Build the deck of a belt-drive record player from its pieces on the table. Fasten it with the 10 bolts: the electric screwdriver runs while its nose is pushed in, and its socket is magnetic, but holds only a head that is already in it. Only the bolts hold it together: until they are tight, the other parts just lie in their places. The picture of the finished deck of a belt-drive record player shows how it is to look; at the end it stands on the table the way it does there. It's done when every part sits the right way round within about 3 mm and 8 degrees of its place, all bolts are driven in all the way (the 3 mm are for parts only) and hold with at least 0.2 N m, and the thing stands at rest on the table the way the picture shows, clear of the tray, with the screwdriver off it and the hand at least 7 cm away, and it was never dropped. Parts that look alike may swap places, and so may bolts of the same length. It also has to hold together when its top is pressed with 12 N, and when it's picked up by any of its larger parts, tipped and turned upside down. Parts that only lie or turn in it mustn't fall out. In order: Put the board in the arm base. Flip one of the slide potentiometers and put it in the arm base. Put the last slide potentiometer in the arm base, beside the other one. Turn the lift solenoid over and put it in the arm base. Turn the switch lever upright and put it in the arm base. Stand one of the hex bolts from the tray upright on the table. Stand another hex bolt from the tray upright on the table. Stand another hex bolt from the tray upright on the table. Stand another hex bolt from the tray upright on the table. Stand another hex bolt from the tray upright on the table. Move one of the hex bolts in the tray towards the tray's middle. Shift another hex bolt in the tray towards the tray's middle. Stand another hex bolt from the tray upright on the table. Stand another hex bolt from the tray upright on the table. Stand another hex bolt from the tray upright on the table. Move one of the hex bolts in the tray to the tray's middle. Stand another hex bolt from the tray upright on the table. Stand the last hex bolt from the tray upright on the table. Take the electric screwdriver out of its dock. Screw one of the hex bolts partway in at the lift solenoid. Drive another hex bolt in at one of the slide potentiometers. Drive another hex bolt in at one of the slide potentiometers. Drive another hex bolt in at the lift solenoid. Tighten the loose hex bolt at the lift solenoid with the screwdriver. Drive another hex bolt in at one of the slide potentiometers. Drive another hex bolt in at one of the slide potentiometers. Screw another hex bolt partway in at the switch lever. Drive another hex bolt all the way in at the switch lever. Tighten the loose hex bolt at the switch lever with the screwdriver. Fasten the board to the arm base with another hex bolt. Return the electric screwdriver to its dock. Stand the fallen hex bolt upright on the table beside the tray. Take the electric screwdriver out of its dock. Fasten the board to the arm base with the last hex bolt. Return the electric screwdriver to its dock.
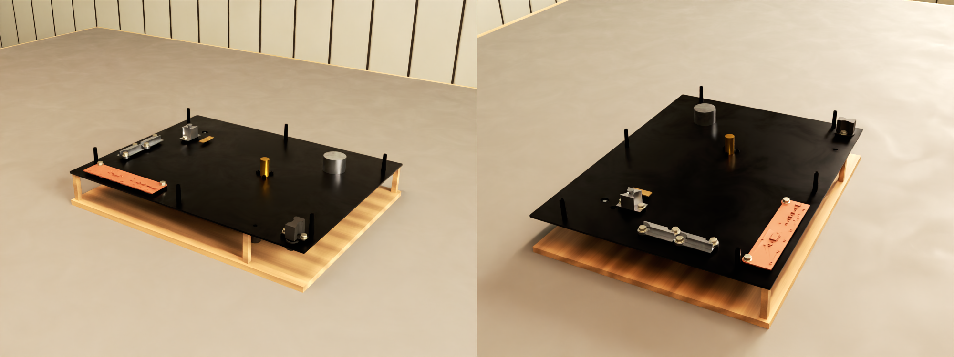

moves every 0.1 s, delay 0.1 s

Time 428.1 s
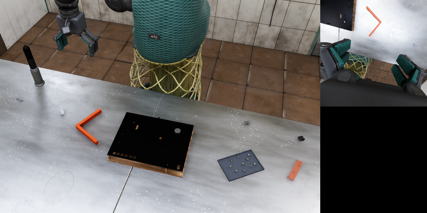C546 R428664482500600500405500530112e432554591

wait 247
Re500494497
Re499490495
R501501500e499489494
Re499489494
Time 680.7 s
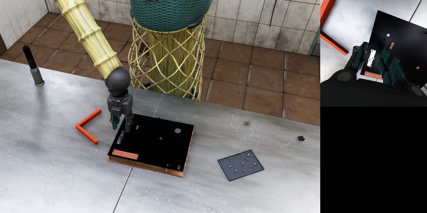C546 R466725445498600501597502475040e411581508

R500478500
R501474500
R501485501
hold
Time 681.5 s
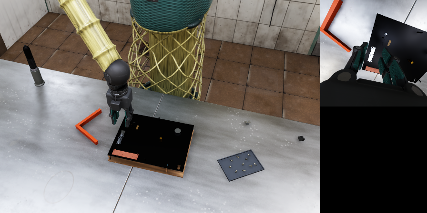C546 R466717445498600501597502475040e410576510

hold
B500500501
R502500499 B500500506
R508500498500499500500 B500500514
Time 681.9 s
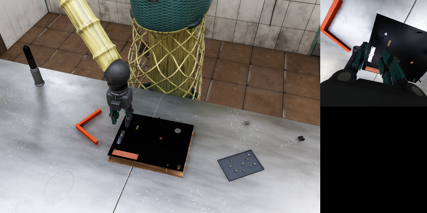C546 R467717445498600501597502475040e410576510

R516500496500497500500 B500500522
R522500496500496501500 B500500531
R524500496500496501500 B500500539
R525500497500497500500e513506494 B500500547
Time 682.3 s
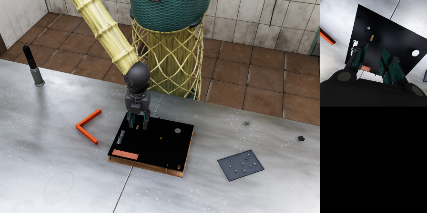C546 R487717441497600501599503487040e421577502

R523500498500497500500 B500500554
R522500500500496500500 B500500561
R521499500500496500500 B500500566
R519500502500497500500 B500500571
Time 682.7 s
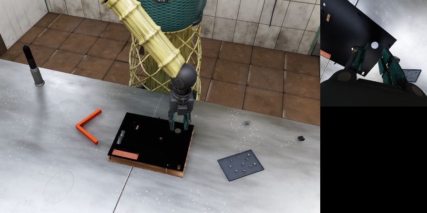C546 R526717440497600500600502508040e446579488

R516500503499498500500 B500500576
R514500503499498500500 B500500580
R512499503500498500500 B500500582
R509499503 B500500583
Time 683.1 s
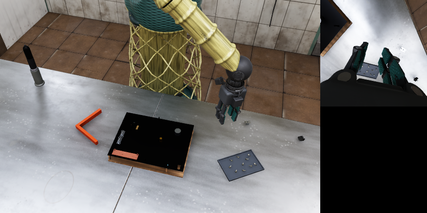C546 R572717450497600499594503534040e482580477

R506499503500499499500 B500500584
R503500503 B500500584
B500500582
R499500499 B500500580
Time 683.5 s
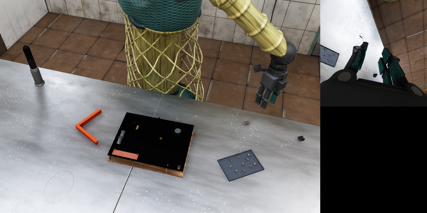C546 R614717472498600499582502557040e519581475

R496500497 B500500577
R494500496500501500500 B500500573
R493499494500502500500 B500500568
R492499492500502500500 B500500563
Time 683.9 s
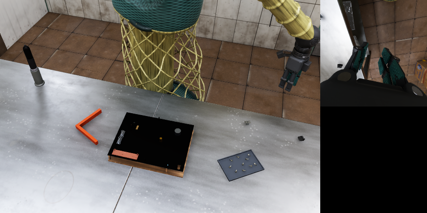C546 R643717497498600499568502574040e551581480

R491499489500502500500 B500500557
R489500487500503500500 B500500550
R488500485500503500500 B500500542
R487500484500503500500e488497489 B500500534
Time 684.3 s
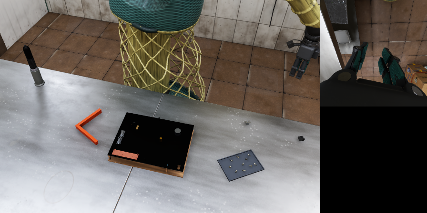C546 R657717515498600498558502582040e571579486

R487499482500504500500 B500500526
R487499481500504500500 B500500517
R486499480500504500500 B500500508
R485500480500504500500
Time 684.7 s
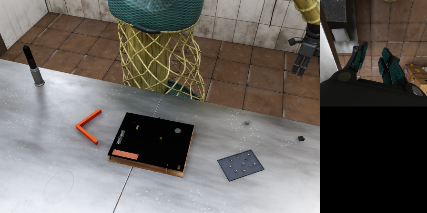C546 R659717517498600498557502582040e577578487

R488500483500503500500
R492500489500502500500
R496500495
hold
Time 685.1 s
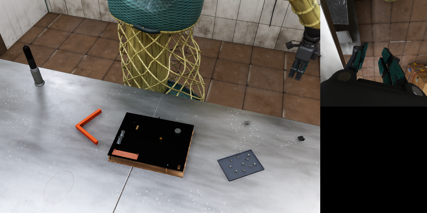C546 R654717511498600498560502580040e573576484

hold
hold
hold
hold
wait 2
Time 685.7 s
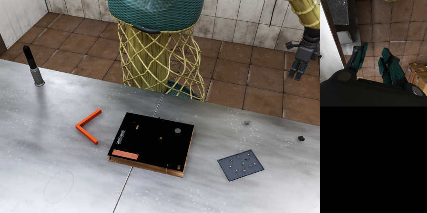C546 R654717511498600498560502580040e573576483

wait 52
R496495498
R491488495
R480485487
R467488479
R459493474
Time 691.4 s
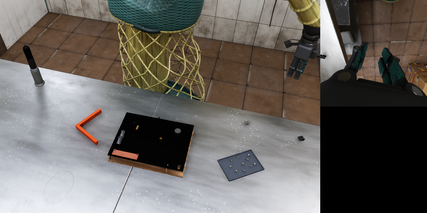C546 R650713508498600498560503580040e568572481

R456497473501500500500
R456500473e463492477
R455503472
R455505472
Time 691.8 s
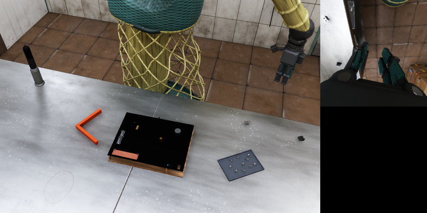C546 R632711497499600499560501580040e553566473

R455507472500500500500
R456509473
R457511474e467502482
R458514474
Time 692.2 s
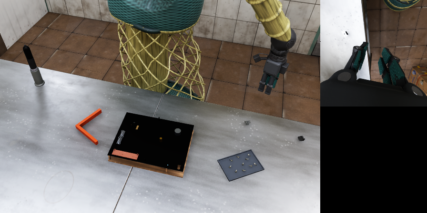C546 R612714485500600499560501580040e538564466

R458516474501500500500
R460518476
R462519477
R470519481
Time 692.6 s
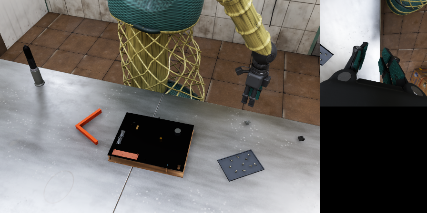C546 R594721474500600500560500580040e525566458

R478517487
R487515492
R493513496e501509496
R497509499
